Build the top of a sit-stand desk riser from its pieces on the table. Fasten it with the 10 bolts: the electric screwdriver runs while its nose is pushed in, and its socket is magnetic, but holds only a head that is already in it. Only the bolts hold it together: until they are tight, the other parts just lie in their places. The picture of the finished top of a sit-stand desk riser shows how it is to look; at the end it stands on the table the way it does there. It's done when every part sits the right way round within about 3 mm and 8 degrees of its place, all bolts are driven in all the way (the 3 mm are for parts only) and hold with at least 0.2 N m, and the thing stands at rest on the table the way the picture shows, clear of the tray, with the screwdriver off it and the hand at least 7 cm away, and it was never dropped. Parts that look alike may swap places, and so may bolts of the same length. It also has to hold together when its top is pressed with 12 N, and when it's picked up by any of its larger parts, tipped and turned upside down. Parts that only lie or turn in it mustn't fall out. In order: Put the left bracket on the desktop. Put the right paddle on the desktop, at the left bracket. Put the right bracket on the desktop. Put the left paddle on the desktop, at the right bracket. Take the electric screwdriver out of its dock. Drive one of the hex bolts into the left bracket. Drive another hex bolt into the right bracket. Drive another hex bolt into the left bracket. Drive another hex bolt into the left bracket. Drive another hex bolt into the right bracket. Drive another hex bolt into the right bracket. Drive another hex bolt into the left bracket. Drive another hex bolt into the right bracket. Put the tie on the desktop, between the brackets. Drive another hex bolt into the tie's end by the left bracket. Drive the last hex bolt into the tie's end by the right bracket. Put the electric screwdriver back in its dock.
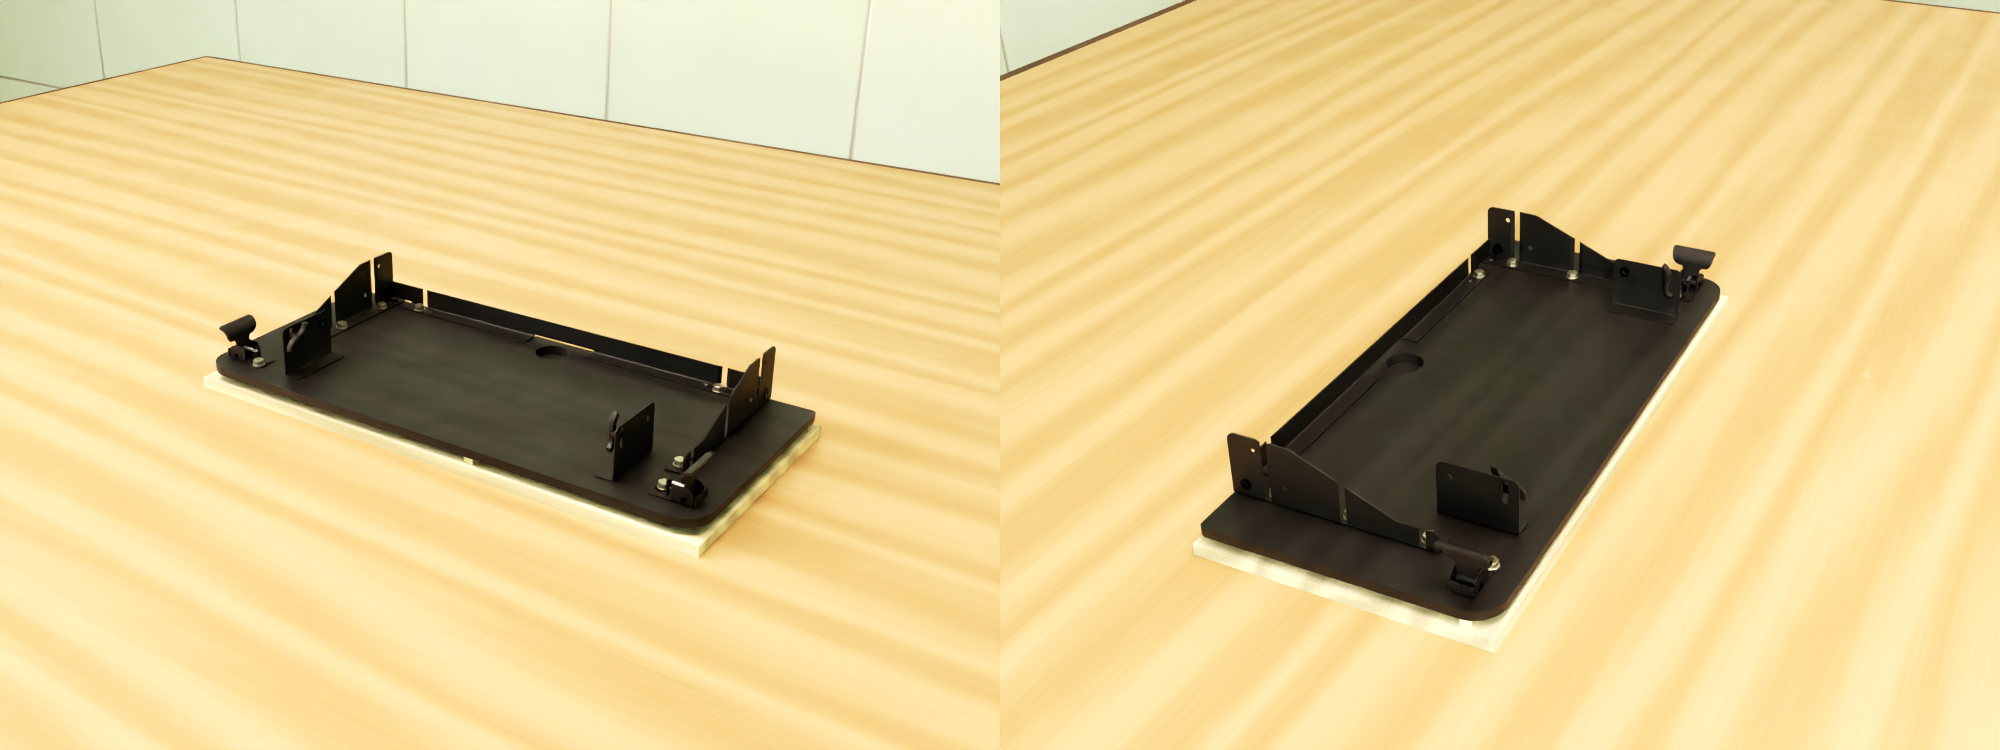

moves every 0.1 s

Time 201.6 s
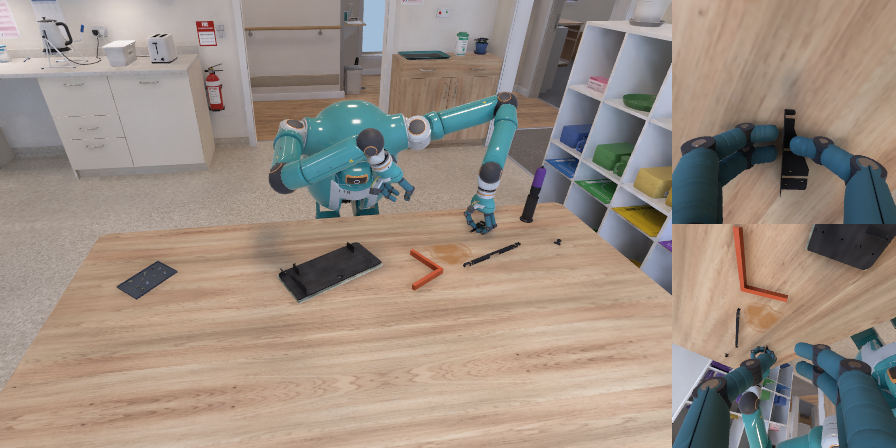C533 R548644512545584531424518562024t500479645i512520647m488520647e462632517 L630705557500600500443500582011t500514630i512487631m488486630e654607616

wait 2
Lt500498500i500502500m500502500
Lt500495500i500505500m500504500
hold
Lt500496500i500505500m500504500
Lt500496500i500505500m500504500
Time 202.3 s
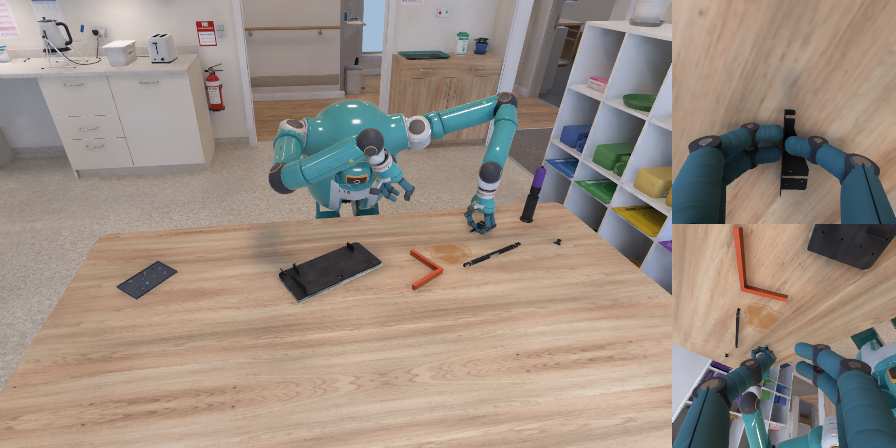C533 R548644512545584531424518562024t500479645i512520647m488520647e462632517 L630705557500600500443500582001t500509629i512492631m488491630e653607616

Li500505500m500504500
Lt500496500i500500499m500504500
Lt500500499i500502498m500500499
Lt500498497i500504497m500502498
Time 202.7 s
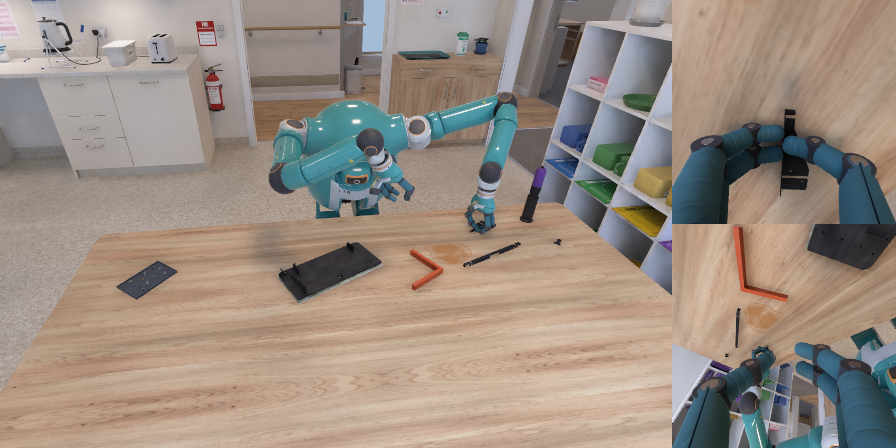C533 R548644512545584531424518562024t500479645i512520647m488520647e462632517 L630705557500600500443500582000t500508629i512492631m488492630e653607616

Lt500496496i500506497m500504497
hold
hold
hold
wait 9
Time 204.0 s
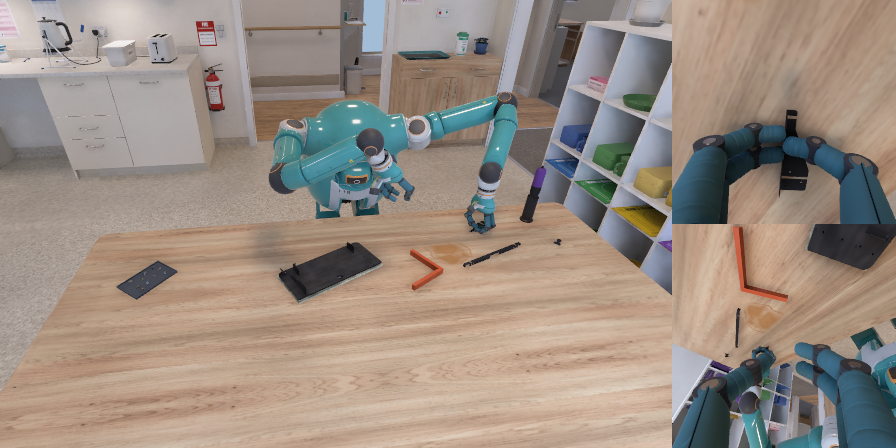C533 R548644512545584531424518562024t500479645i512520647m488520647e462632517 L630705557500600500443500582000t500508628i512494630m488493629e654607616

R500500501 L500497500
R500502504499500500500 L500487500
R501505507497500500500t500501500i500499500m500499500 L498478498500500501500
R501507511495499501500 L487473493503497505500
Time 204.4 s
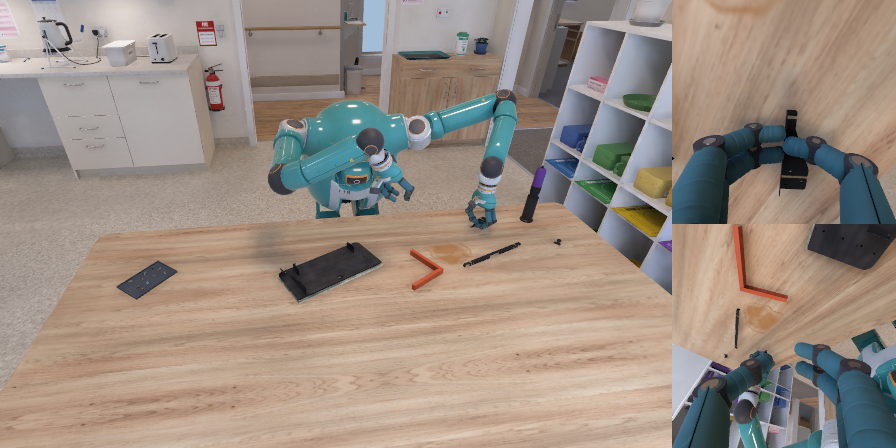C533 R548645514544585528424520561023t500479645i512519647m488520647e461633517 L629698556499600500442499582000t500508628i512494630m488493629e653605618

R501509514493499502500 L475473487506494509500
R501509514492499502500m500499500 L466479481508493512500
R501509513492498501500i500499500 L461487478509492513500
R501508512493498501500t500501500m500499500 L459491478511491515500
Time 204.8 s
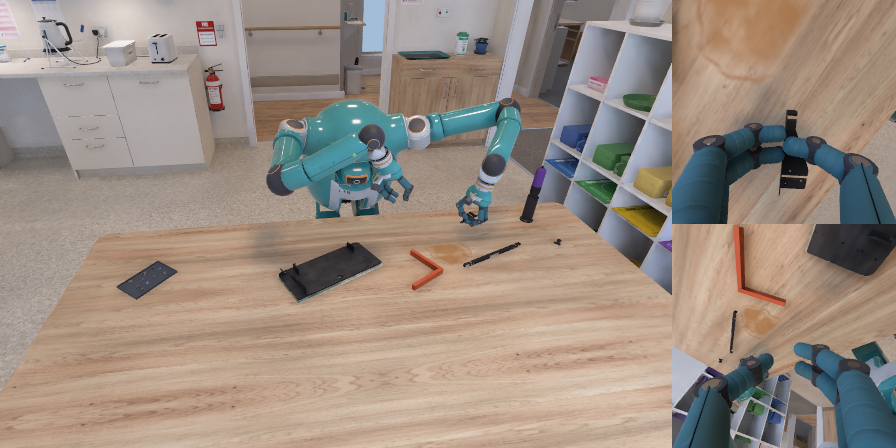C533 R549649520542589519422525557022t500480645i512519647m488519647e460634517 L614690548480597511435479573000t500508628i512494630m488493629e655611609

R501508512493499502500 L459493479513491516500
R502508512492498502500t500504499i500496499m500497499 L460494479513490516500
R502509512492498502500t500507497i500494498m500494498 L461495479514490515500
R503510511492499502500t500510496i500492497m500492497 L463495480514491515500e493520464
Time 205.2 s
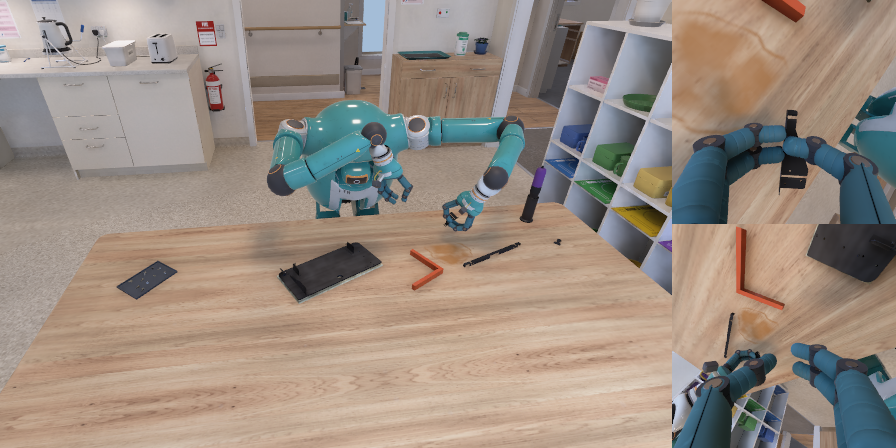C533 R549653525539592509420529552013t500485644i512514646m488515645e460634517 L596687539456586526434450556000t500508628i512494630m488493629e654622593

R503511510492499502500t500498501i500502501m500501501 L463496480515492515500
R503512510493498502500 L462496480515492514500
R503514509494498503500i500505502 L461497480516492514500
R505514506494499502500 L460495478516492514500e483522466
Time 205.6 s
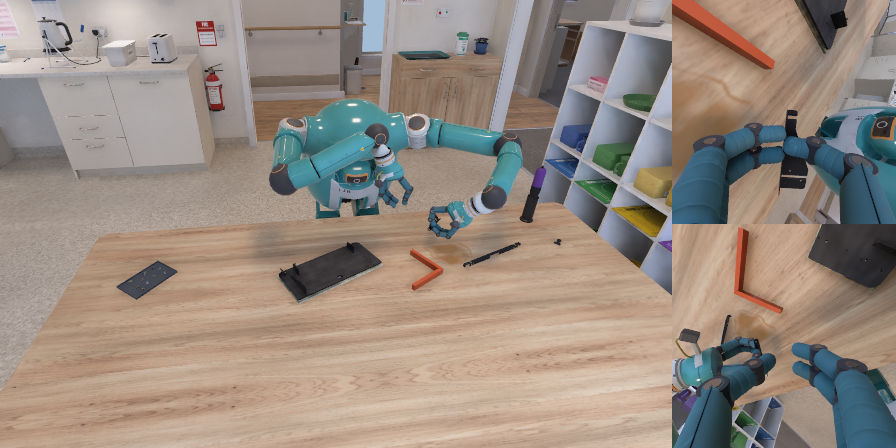C533 R551658528536593500418531547018t500482645i512517647m488517647e462633517 L579685531435567537443426534000t500508628i512494630m488493629e649631578

R505515503496499501500 L459495478516493513500
R504513501 L458495478515495512500
R504509500 L459495479514496511500m500504498
R503508500 L465497483511497508500
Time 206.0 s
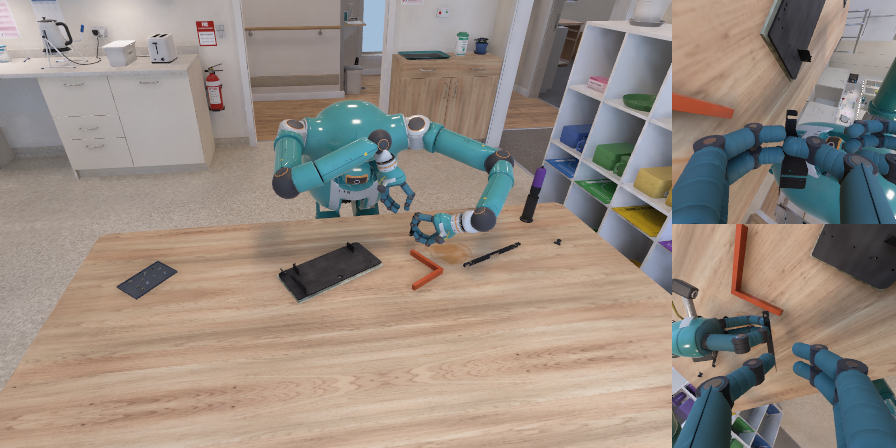C533 R553663529535594498417532546018t500482645i512517647m488517647e464636517 L561682522423546545455412512000t500508628i512494630m488494629e639642563

R501504500 L473497487507497505500
L481497492504498503500
R500500500 L488498495502499502500
L495499497501499501500
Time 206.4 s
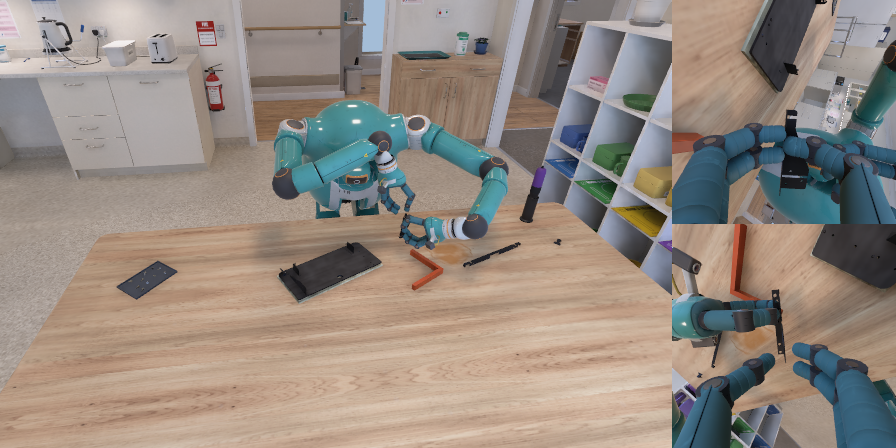C533 R553664529535594498417532546018t500482645i512517647m488517647e464637517 L554681518420539546458409506000t500508628i512494630m488494629e633645558

hold
hold
hold
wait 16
Lt500495498i500504499
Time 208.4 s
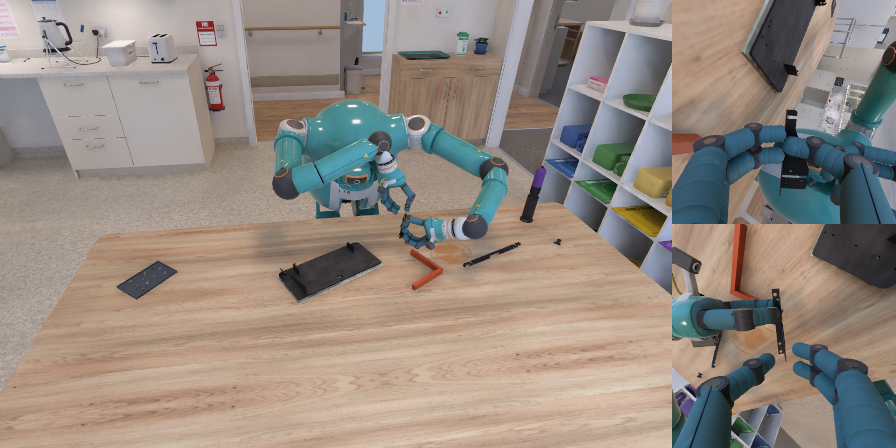C533 R553664529535594498417532546018t500482645i512517647m488517647e464637517 L554681518420539545458409506000t500508628i512494630m488494629e633646558

hold
hold
hold
Lt500495497i500505497m500504498
hold
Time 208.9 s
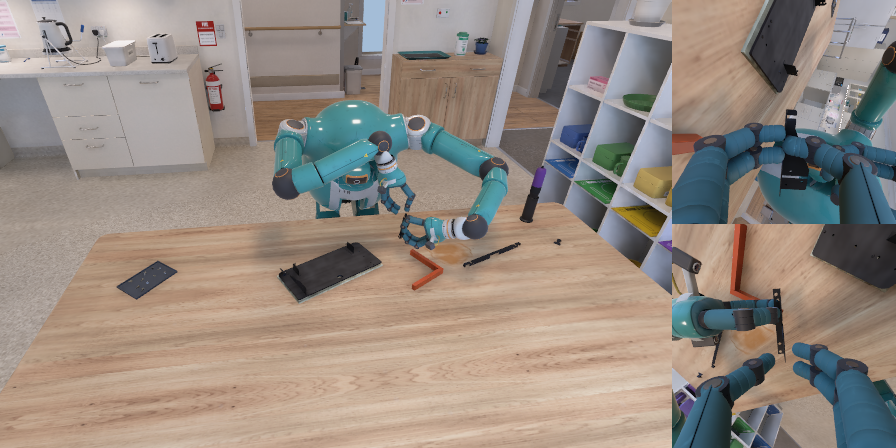C533 R553664529535594498417532546018t500482645i512517647m488517647e464637517 L554681518420539545458409506000t500507629i512494631m488494629e633646558

hold
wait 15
R500501500
R501503501499500500500
R502506501
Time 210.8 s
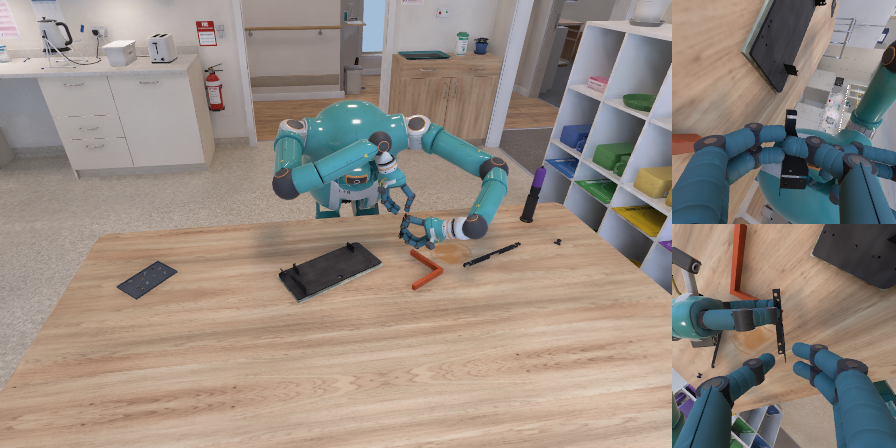C533 R553665529535594498417532546018t500482645i512517647m488517647e464637517 L554681518420539545458409506000t500507629i512494631m488494630e633646558

R504509502498500500500
R504511502497499499500
R504512502497499499500
R504512500497499499500
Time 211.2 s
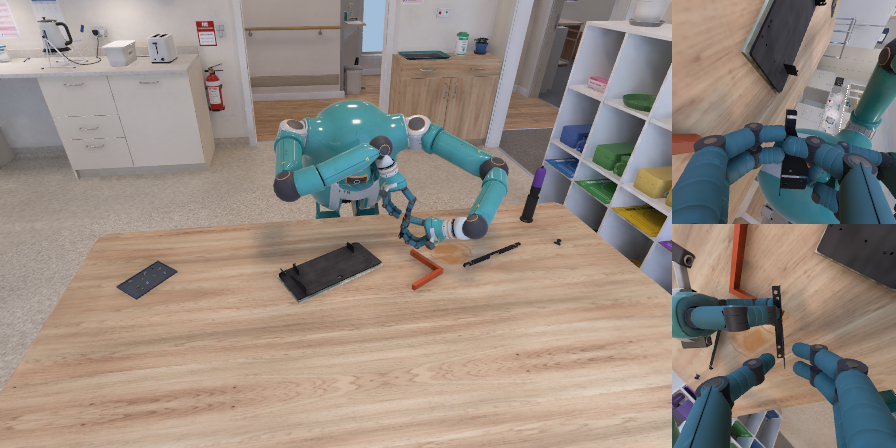C533 R555669530536593495417534544018t500482645i512517647m488517647e465640518 L554681518420539545458409506000t500507629i512494631m488494630e633646558

R504511500
R503509500
R502505499
R502503499
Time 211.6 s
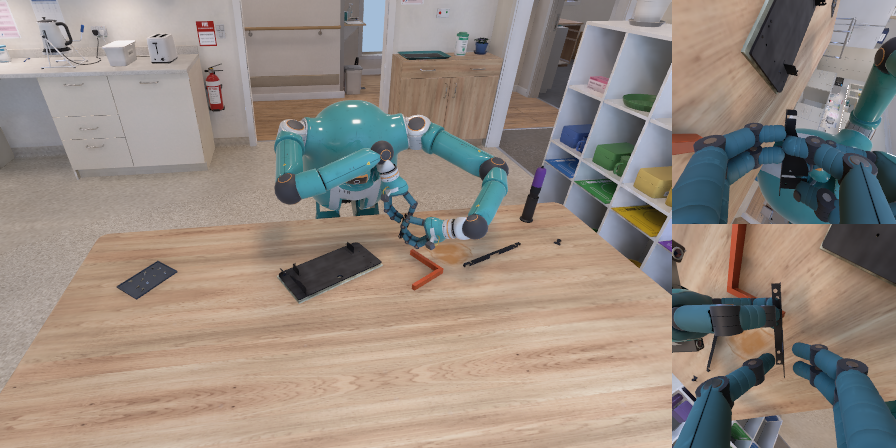C533 R556673529537593494417536543018t500482645i512517647m488517647e465642518 L554681518420539545458409506000t500507629i512494631m488494630e633646558

R501502500 Lm500504499
hold
Rt500503500i500496500m500496500
Rt500505500i500495500m500495500 Lm500504498
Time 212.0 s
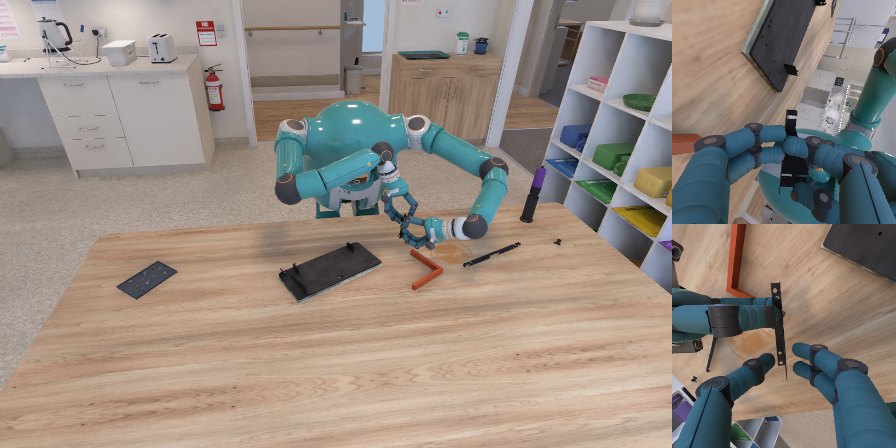C533 R556673529537593494417536543018t500482645i512517647m488517647e465642518 L554681518420539545458409506000t500507629i512494631m488494630e633646558

Ri500495500m500495500
Rt500505500i500494500m500495500
Rt500505500i500494500m500495500
Rt500505500i500494500m500495500
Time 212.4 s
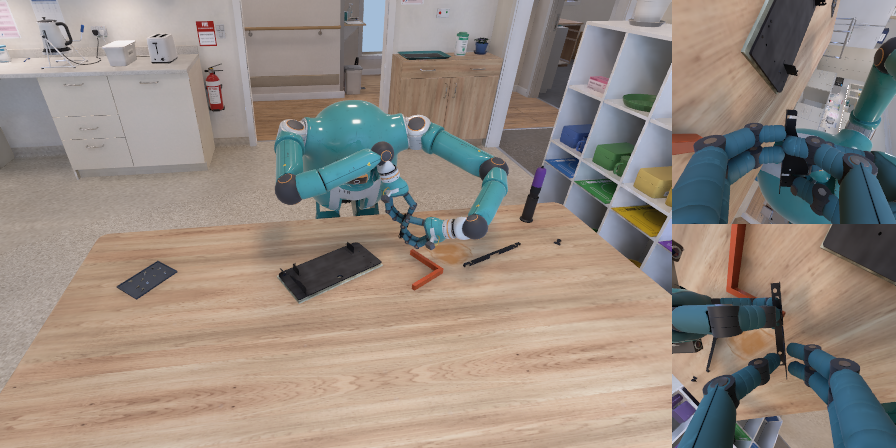C533 R556673529537593494417536543005t500488645i512510647m488511647e465642518 L554681518420539545458409506000t500507629i512494631m488494630e633646558

Rt500505500i500494500m500494500
Rt500505500m500495500
Rt500504498i500496498m500497498
Rt500515492i500487493m500489494
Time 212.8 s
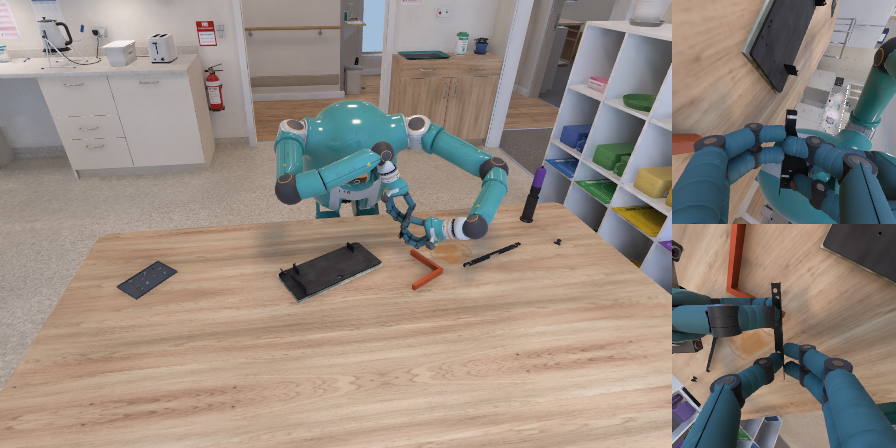C533 R556673529537593494417536543000t500492646i512507648m488507647e465642518 L554681518420539545458409506000t500507629i512494631m488494630e633646558

Rt500525483i500479487m500480488
Rt500528481i500476486m500478487
Rm500478488
hold
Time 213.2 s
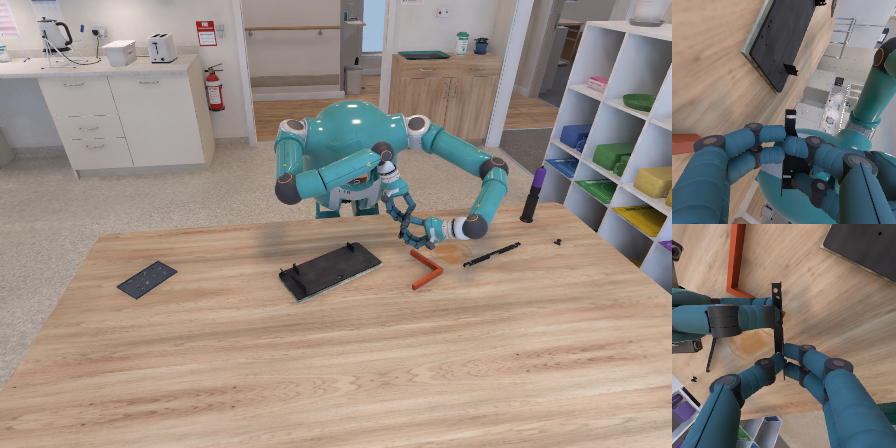C533 R556673529537593494417536543000t500494644i512505646m488505645e465642518 L554681518420539545458409506000t500507629i512494631m488494630e633645558

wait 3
Lt500497499i500503499m500502499
Lt500499500i500501500m500501500
Ri500476486 Lt500501500i500499500m500499500
Lt500503499i500497499m500497500
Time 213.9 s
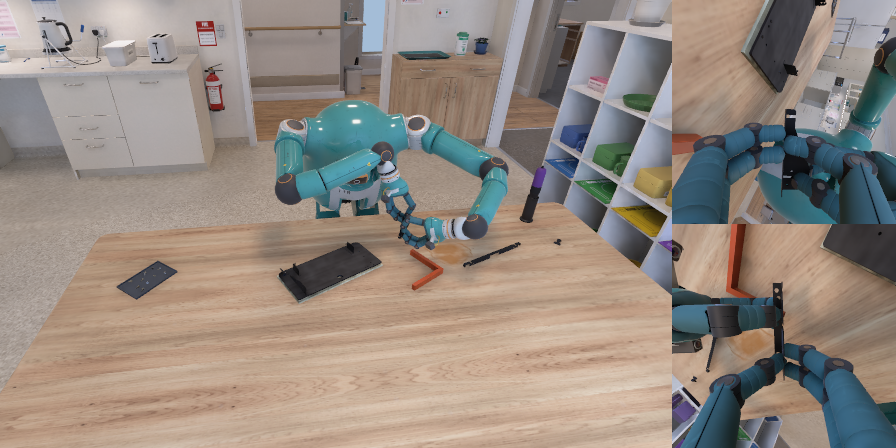C533 R556673529537593494417536543000t500494644i512505646m488505645e465642518 L554681518420540545458409506000t500508630i512493631m488494630e633645558

Lt500504499i500496499m500496499
Rm500479489 Lt500508500i500492500m500492500
Lt500508500i500492500m500492500
Lt500505500m500494501
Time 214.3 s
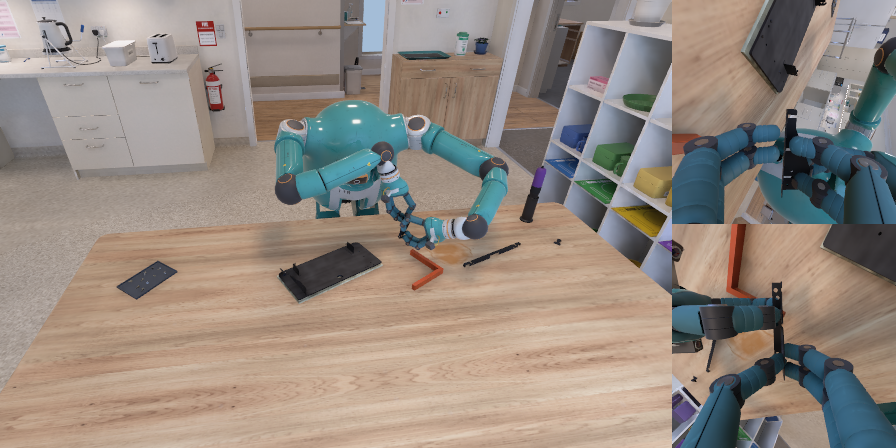C533 R556673529537593494417536543000t500494644i512505646m488505645e465642518 L554681518420539545458409506011t500515629i512487631m488487630e633646558

Lt500502500
hold
L502499499m500499500
Rt500526483 L506496496
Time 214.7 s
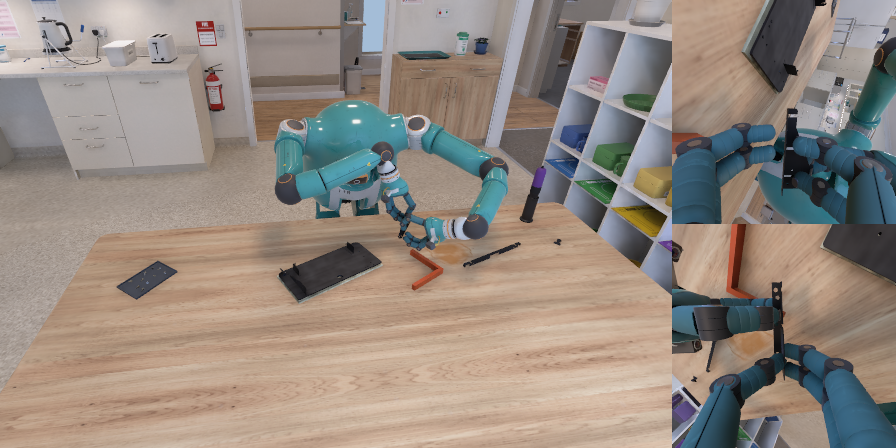C533 R556673529537593494417536543000t500494644i512505646m488505646e465642518 L555681518420539545458409506016t500517629i512484630m488484630e633645558

L512493493
L517492490
L518491489
L516492490
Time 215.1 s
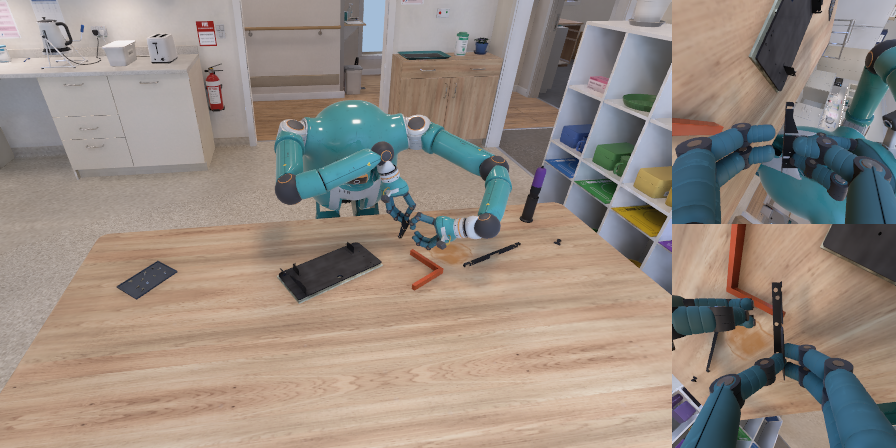C533 R556673529537593494417536543000t500494644i512505646m488505646e465642518 L561677514420539545458409506017t500517629i512484630m488484630e633644557

L512494493e498493497
L508496496
L505497497
hold
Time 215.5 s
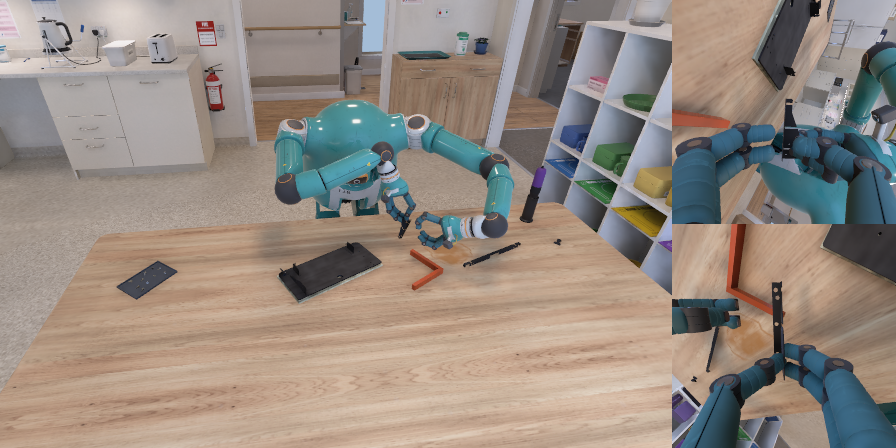C533 R556673529537593494417536543000t500494644i512505646m488505646e465642518 L565676512420539545458409505017t500517629i512484630m488484630e633642556

hold
hold
hold
hold
hold
hold
hold
hold
hold
hold
hold
hold
hold
hold
hold
hold
hold
hold
hold
hold
hold
hold
hold
hold
hold
hold
hold
Ri500475485
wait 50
R498500498501503500500 L502500500
R495501494504510501500 L506500501500499500500
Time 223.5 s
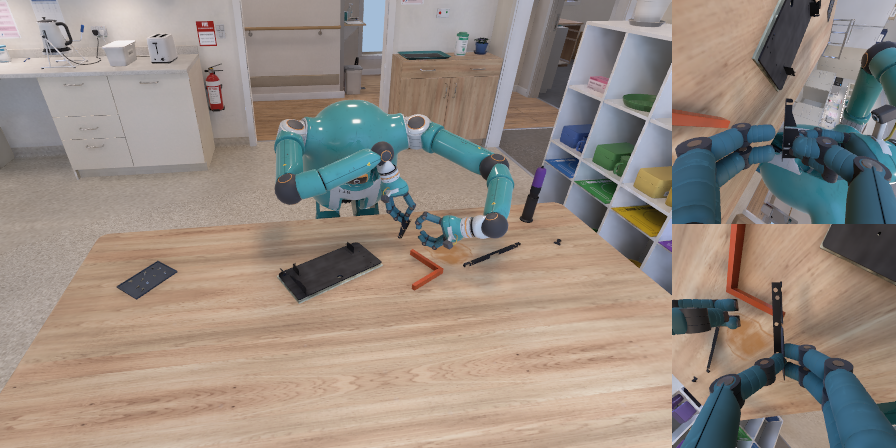C533 R556673529537593494418535545000t500494644i512505646m488505646e465642518 L565676512420539545458409506017t500517629i512484630m488484630e633642556

R491502490508518502500 L511500502500498500500
R488502487512525502500 L515500502500497500500
R487501487513530503500 L518500502500496500500
R488501487513533504500 L519500503500495500500
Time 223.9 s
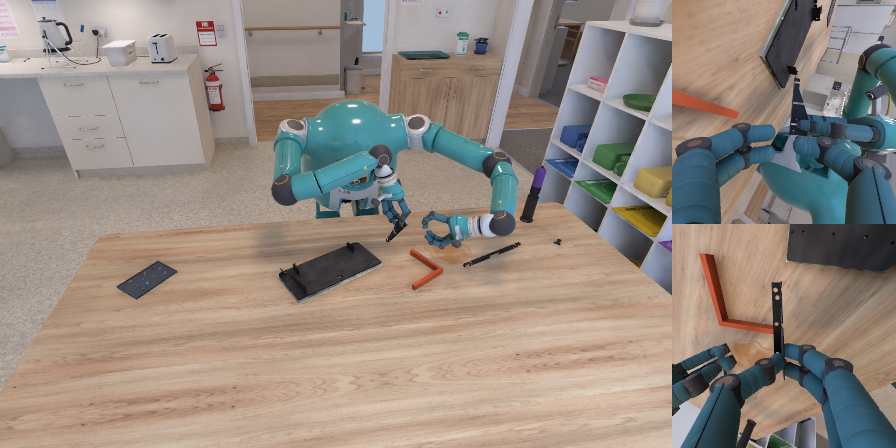C533 R551674524532595496438524575000t500494644i512505646m488505646e463643518 L571676513418540542458409504017t500517629i512484630m488484630e636641560

R490502488513533504500 L520500504500494500500
R490502489512533504500 L519500503500494500500
R491502489512533505500 L519500502500494499500
R491502489511534505500 L519500503500493500500
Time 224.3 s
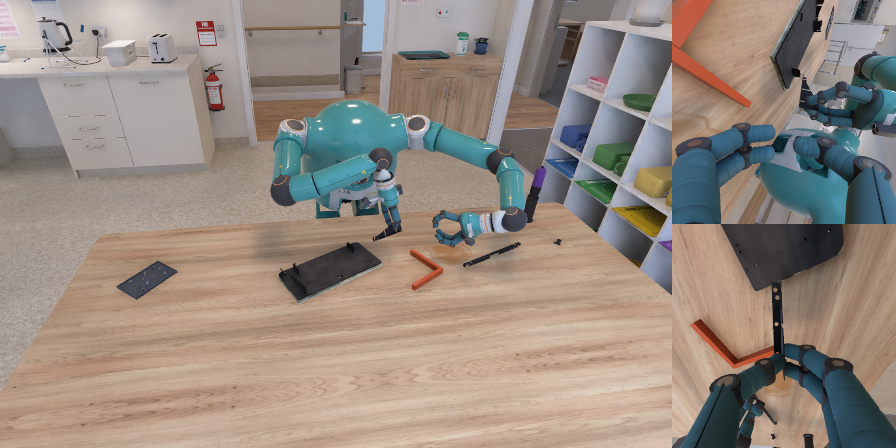C533 R547675519525597501481504598000t500494644i512505646m488505646e462643518 L579676514415540534457410500017t500517629i512484630m488484630e642640566

R491503490510534505500e499497499 L520500503500493500500
R491504490510534506500 L520500503500493500500
R491506489509534506500 L519500503500494500500
R491507489509534506500 L519500503500494500500e508493513
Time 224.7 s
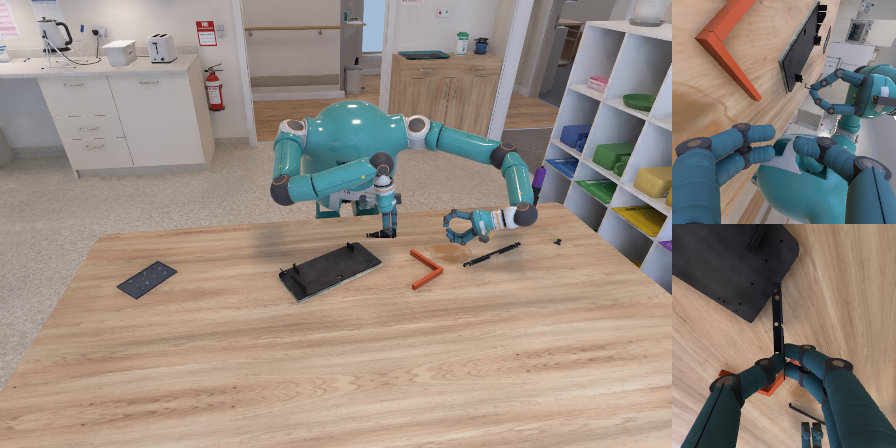C533 R543677515518598504532490594000t500494644i512505646m488505646e462643518 L588676515412540525458409496017t500517629i512484630m488484630e646638573

R491510490508534507500 L519501502500494500500
R491514491507534507500t500525484e499500500 L519500503500495500500
R493519493506530507500e496497499 L518500503500496501500
R495521496504520504500m500480489 L515500502500496500500
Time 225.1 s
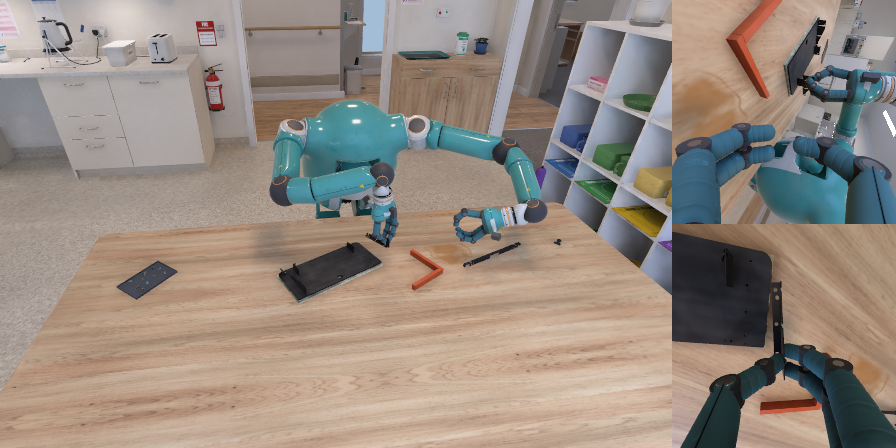C533 R539683511511599508573486567000t500494644i512505646m488505646e461643518 L596676516410540518459409493017t500517629i512484630m488484630e649636578

R498522498502510502500 L511500502
R500519500501504501500 L507499501500499500500
R501513500 L505500501
R500506500
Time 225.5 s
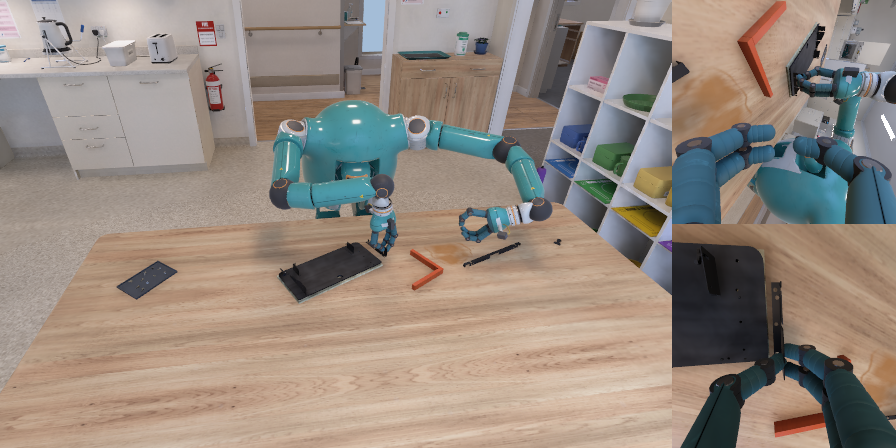C533 R539691511510599509580487559000t500494644i512505646m488505646e461647519 L599676517410540516459409491017t500517629i512484630m488484630e650636580

hold
hold
hold
hold
hold
hold
hold
hold
Ri500474484
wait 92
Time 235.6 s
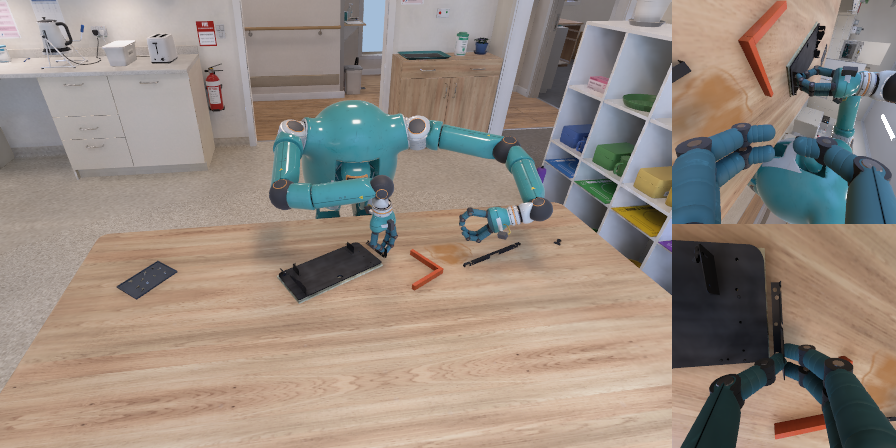C533 R538691511510599509580487559000t500494644i512505646m488505646e461647519 L599676517410540516459409491017t500517629i512484630m488484630e650636580

R497500498
R492500495
R486500492499500501500
R483500490
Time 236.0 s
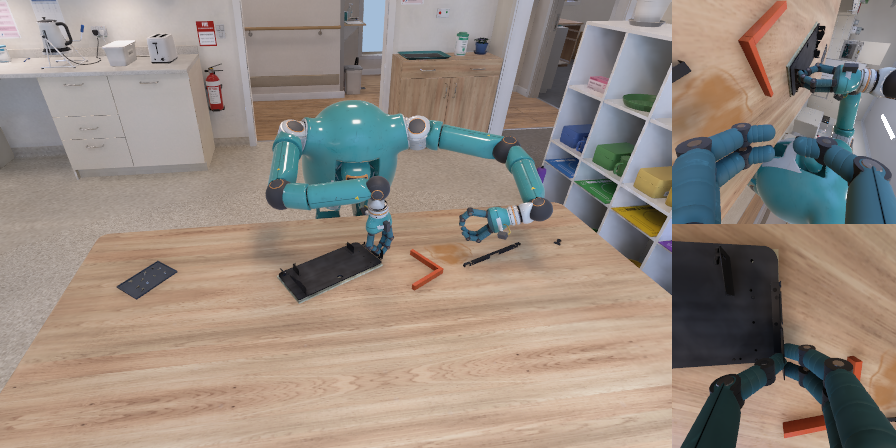C533 R534691508509599508580488559000t500494644i512505646m488505646e458647519 L599676517410540516459409491017t500517629i512484630m488484630e650636580

R484501491500500501500
R487503492500500501500
R492504495
R497505498
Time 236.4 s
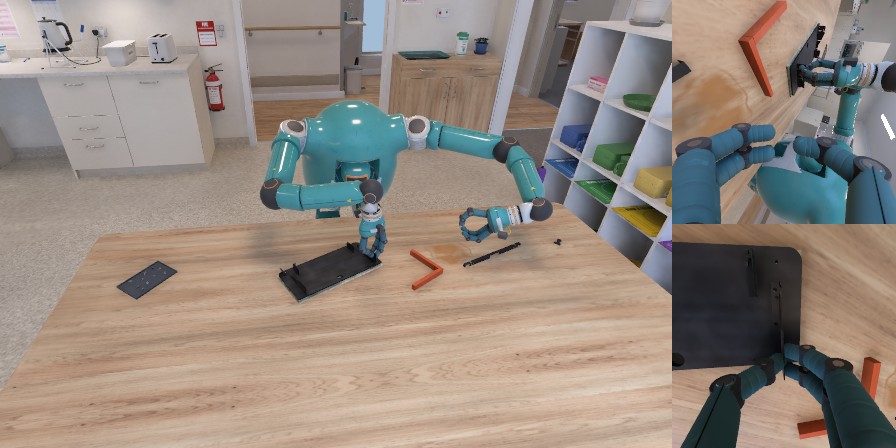C533 R529692505508599508580488559000t500494644i512505646m488505646e454647519 L599676517410540516459409491017t500517629i512484630m488484630e650636580

R500504500
hold
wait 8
Ri500474483
hold
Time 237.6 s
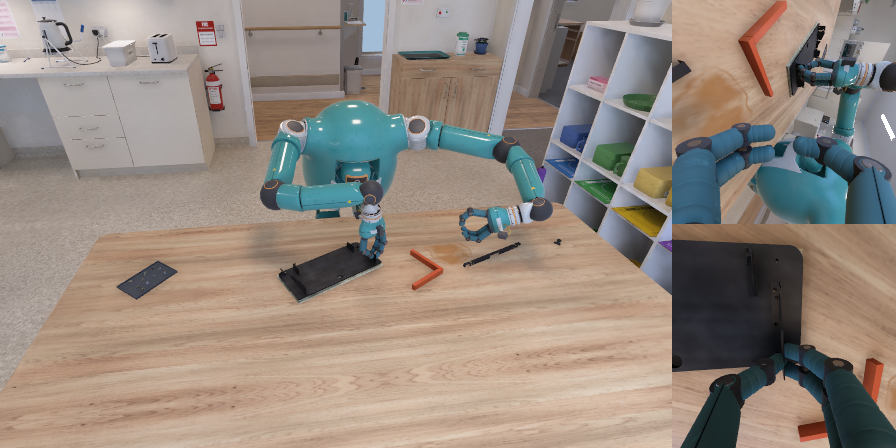C533 R529693505508599508580489559000t500494644i512505646m488505646e454647519 L599676517410540516459409491017t500517629i512484630m488484630e650636580

hold
Ri500474484
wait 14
R500501499
hold
R500502500
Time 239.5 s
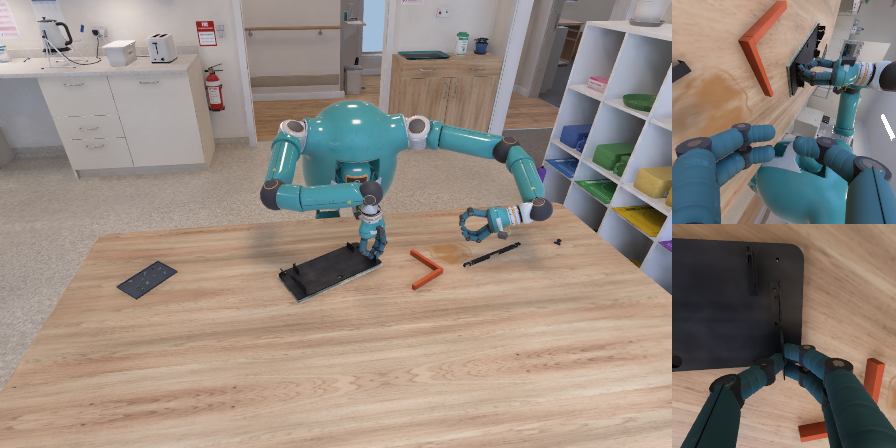C533 R529693505508599508580489559000t500494644i512505646m488505646e454647519 L599676517410540516459409491017t500517629i512484630m488484630e650636580

hold
R500501500
R500501500
hold
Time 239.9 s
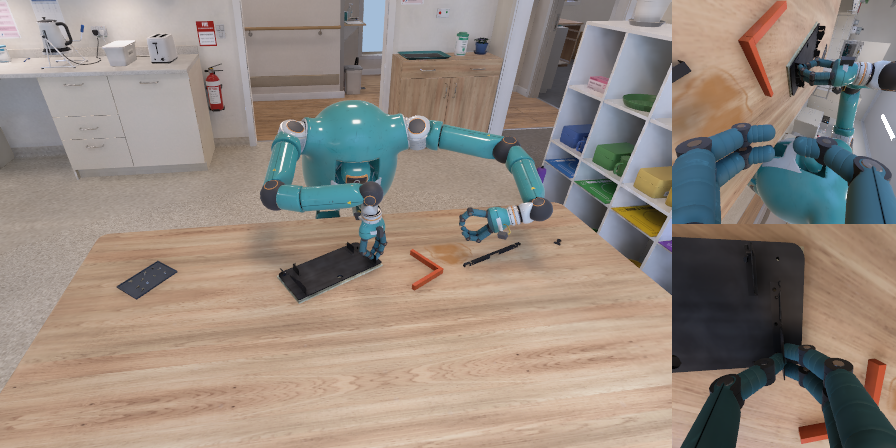C533 R529694505508599508580489559000t500494644i512505646m488505646e454648519 L599676517410540516459409491017t500517629i512484630m488484630e650636580

R500501500
hold
R500501500
hold
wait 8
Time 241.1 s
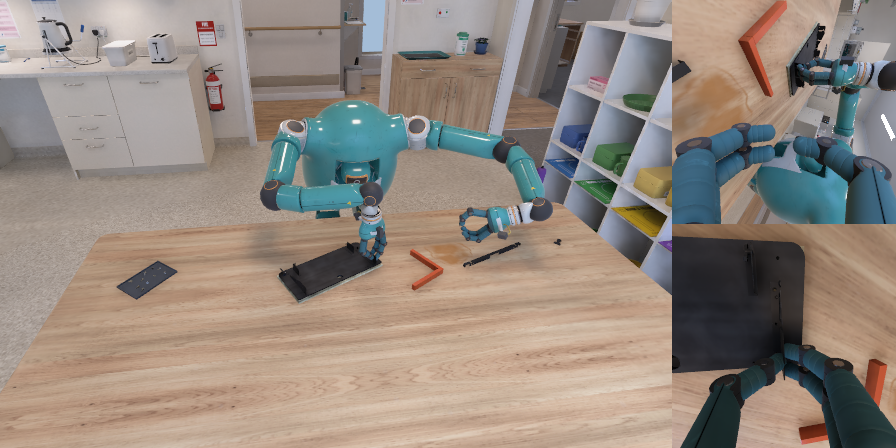C533 R529694505508599508580489559000t500494644i512505646m488504646e454648519 L599676517410540516459409491017t500517629i512484630m488484630e650636580

hold
hold
hold
hold
hold
hold
hold
hold
Rm500479488
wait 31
Rt500518490i500481490m500485492
R499500499t500505497i500494497m500495498
Rt500499500i500501500m500501500
Rt500498500i500502500m500502500
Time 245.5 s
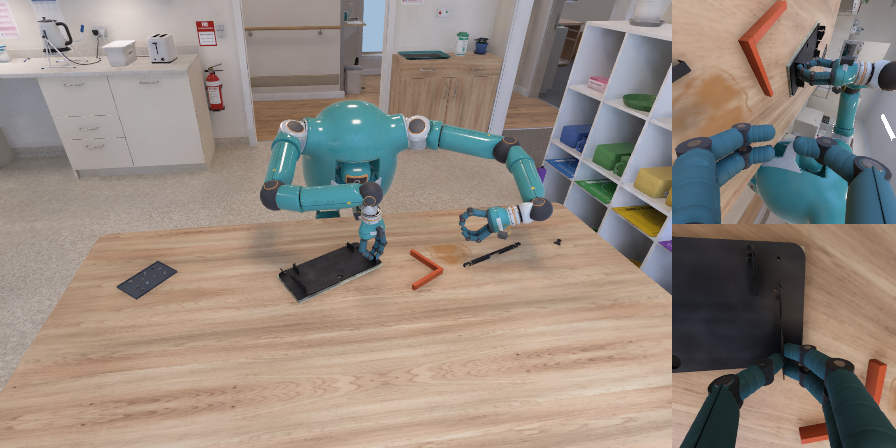C533 R529694505508599508580489559000t500492644i512507646m488506646e453648519 L600676517410540516459409491017t500517629i512484630m488484630e650636580

Rt500498500i500502500m500503500
hold
hold
hold
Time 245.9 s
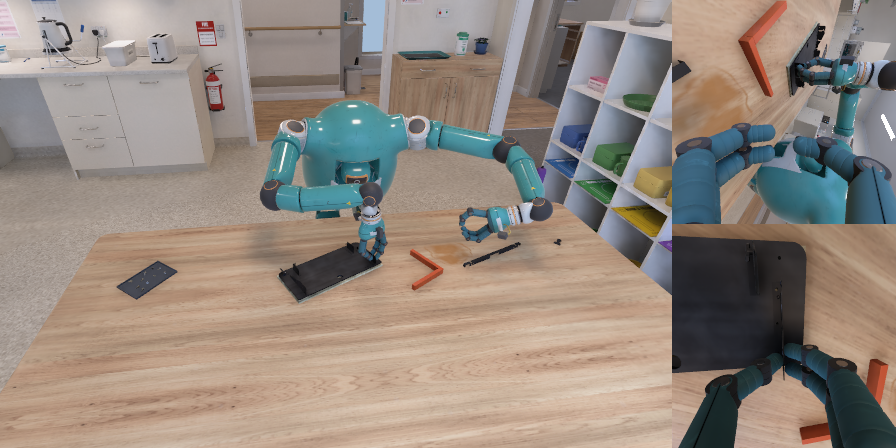C533 R529694505508599508580489559000t500491644i512508646m488508646e453648519 L599676517410540516459409491017t500517629i512484630m488484630e650636580

Rt500499500i500502500m500502500
hold
Rm500501500
Rt500499500i500502500m500502500
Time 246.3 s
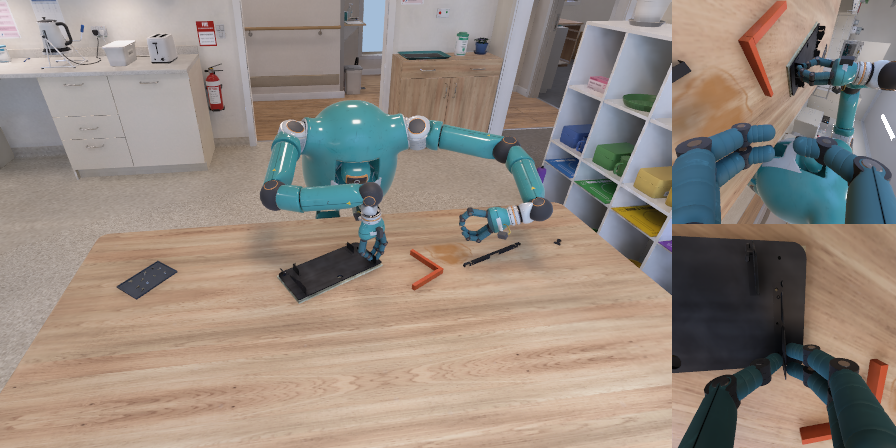C533 R529694505508599508580489559003t500490644i512510646m488510646e453648519 L599676517410540516459409491017t500517629i512484630m488484630e650636580

Rt500496500i500504500m500504500
Rt500496501i500504500
Rt500496501
Rm500502501
R500499500
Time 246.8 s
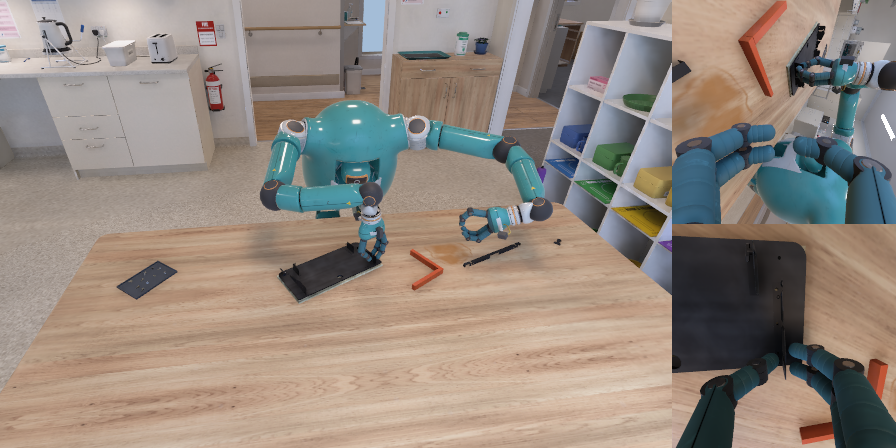C533 R529694505508599508580489559011t500485645i512514646m488513646e453648519 L599676517410540516459409491017t500517629i512484630m488484630e650636580

R500494500i500501500
R500487500
R500480500e501486498
R500477500
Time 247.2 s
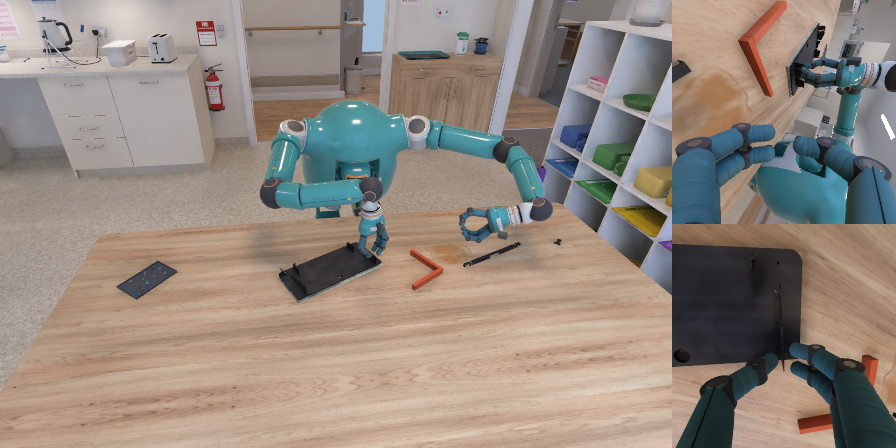C533 R529689505508599508580489559012t500485645i512514646m488514647e454645519 L599676517410540516459409491017t500517629i512484630m488484630e650636580

R501478500
R500484501
R501488501
R500493500
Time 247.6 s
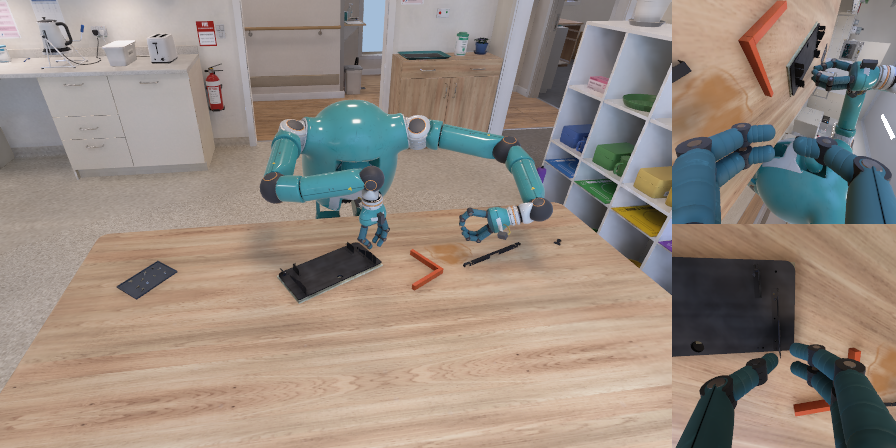C533 R529681505508599508580489559012t500485645i512514646m488514647e454640518 L599676517410540516459409491017t500517629i512484630m488484630e650636580

R500497500
hold
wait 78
Lt500505505i500495505m500495505
Lt500519514i500480514m500480514
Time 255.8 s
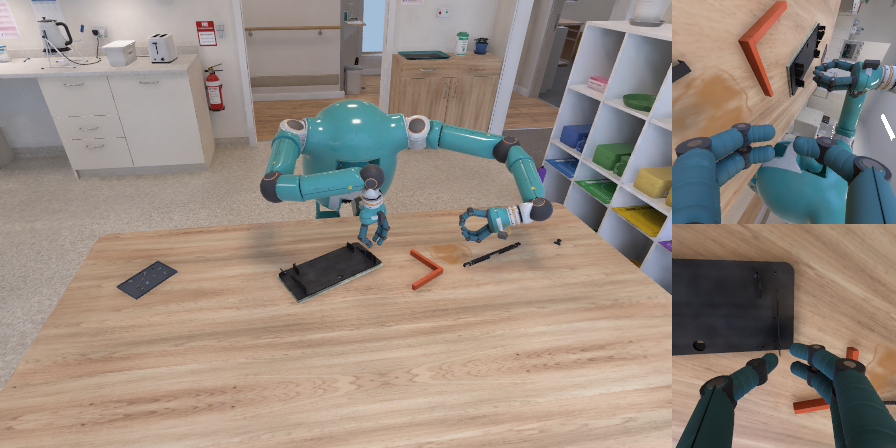C533 R529680505508599508580489559012t500485645i512514646m488514647e454640518 L599676517410540516459409491018t500518630i512483631m488483631e650636580

Lt500541518i500459517m500459517
Lt500547512i500454512m500454512
Lt500536504i500461503m500461503
Lt500523498
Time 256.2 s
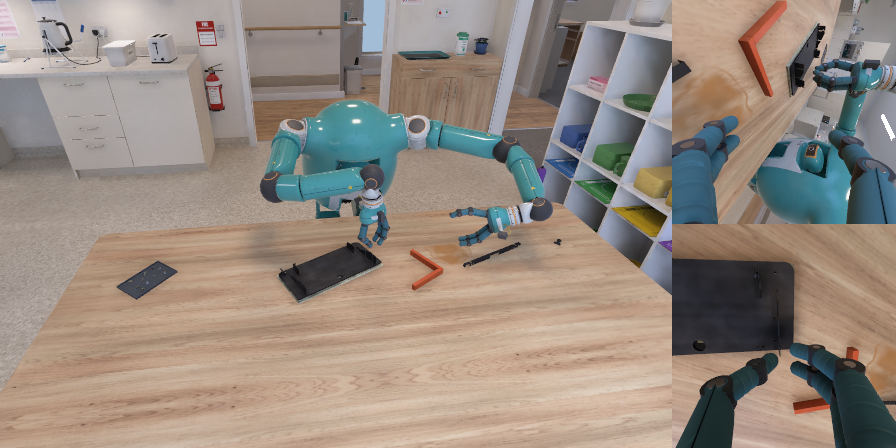C533 R529680505508599508580489559012t500485645i512514646m488514647e454640518 L599676517410540516459409491111t500564648i512436649m488436649e650636580

Li500490498m500490498
hold
hold
hold
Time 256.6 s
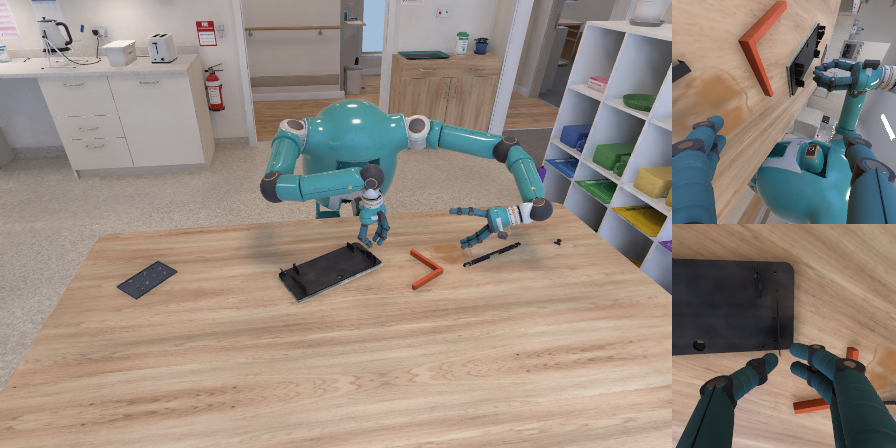C533 R529680505508599508580489559012t500485645i512514646m488514647e454640518 L599676517410540516459409491126t500575646i512427647m488427647e650636580

hold
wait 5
Lt500498500i500501500m500501500
L508500502502498498500t500498501
L519501504505497496500t500488504i500509503m500509503
